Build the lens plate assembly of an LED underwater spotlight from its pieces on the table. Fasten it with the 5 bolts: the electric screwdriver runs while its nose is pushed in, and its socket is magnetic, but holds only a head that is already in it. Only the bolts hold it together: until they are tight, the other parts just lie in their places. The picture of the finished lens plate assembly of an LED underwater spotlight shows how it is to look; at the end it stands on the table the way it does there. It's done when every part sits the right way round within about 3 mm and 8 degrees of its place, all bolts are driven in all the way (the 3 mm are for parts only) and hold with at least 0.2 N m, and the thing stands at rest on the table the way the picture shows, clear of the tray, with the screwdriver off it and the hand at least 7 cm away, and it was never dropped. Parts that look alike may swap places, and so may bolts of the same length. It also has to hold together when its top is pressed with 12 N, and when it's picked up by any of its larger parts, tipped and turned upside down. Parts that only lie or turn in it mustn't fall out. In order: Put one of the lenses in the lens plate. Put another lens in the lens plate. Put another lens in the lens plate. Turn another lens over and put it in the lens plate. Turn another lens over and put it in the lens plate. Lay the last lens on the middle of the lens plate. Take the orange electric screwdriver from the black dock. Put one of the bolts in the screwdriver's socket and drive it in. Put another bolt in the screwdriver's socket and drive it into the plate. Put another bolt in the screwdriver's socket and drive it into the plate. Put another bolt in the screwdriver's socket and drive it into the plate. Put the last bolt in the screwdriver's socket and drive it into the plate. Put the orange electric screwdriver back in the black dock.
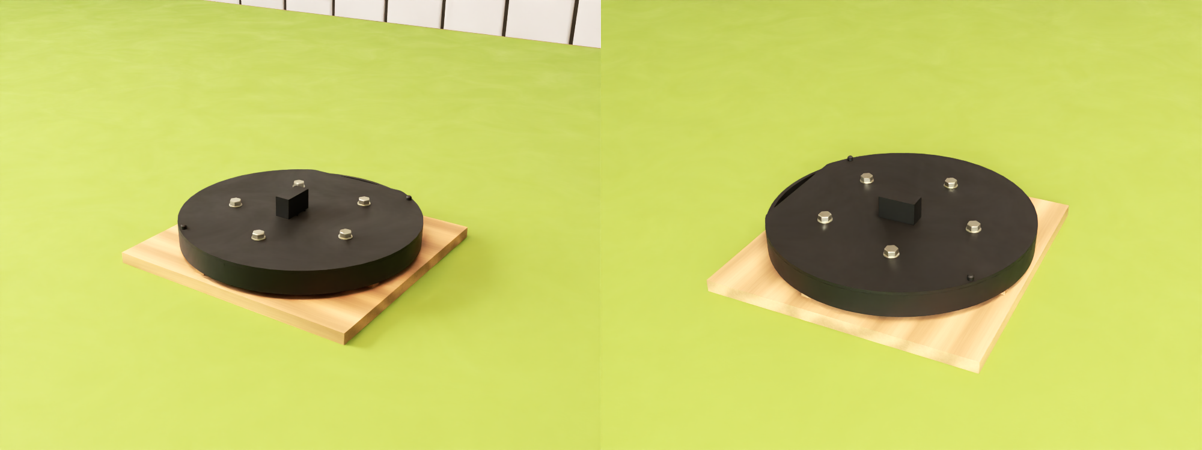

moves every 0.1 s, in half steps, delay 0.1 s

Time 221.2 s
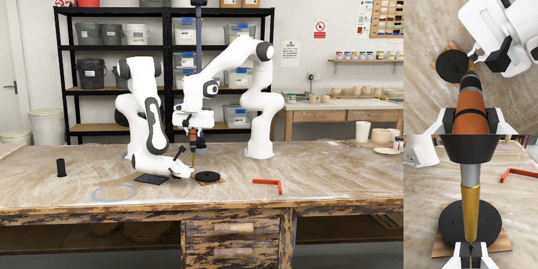C514 R488639638591525532533500406001e424519674 L489597639500600500404500528032e571498713

L500502500500424500500
L500504500500428500500
L500504500500434500500
L498504502500450500500
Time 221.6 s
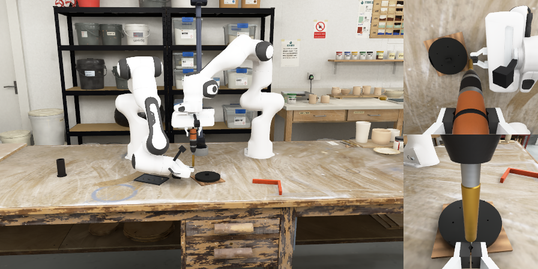C514 R488639638591525532533500406001e424519674 L489597639500600500403500475032e570498713

L498504502500468500500
L498504502500484500500
hold
hold
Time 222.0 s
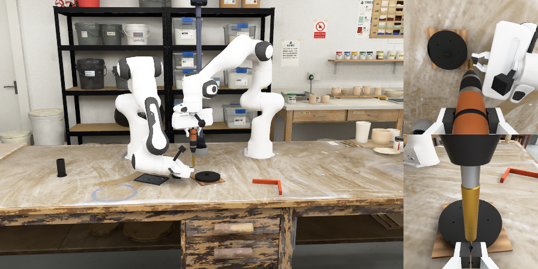C514 R488639638591525532533500406001e424519674 L489598639500600500411500455032e569498713

hold
hold
hold
hold
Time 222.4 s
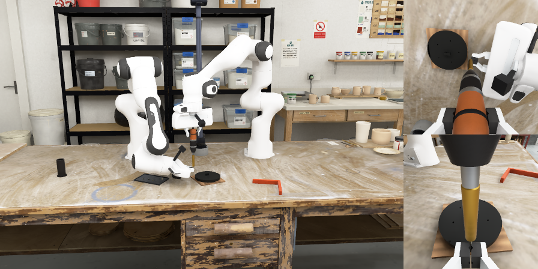C514 R488639638591525532533500406001e424519674 L489598639500600500411500455032e569498713

hold
hold
L500504500500506500500
L500504500500520500500
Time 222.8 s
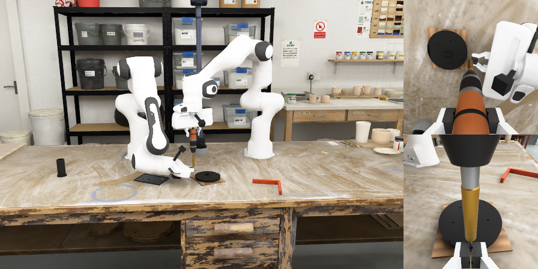C514 R488639638591525532533500406001e424519674 L489598639500600500410500455032e569498713

L500504500500538502500
L500504500500558502500
L500502502500572500500
L500502502500578500500
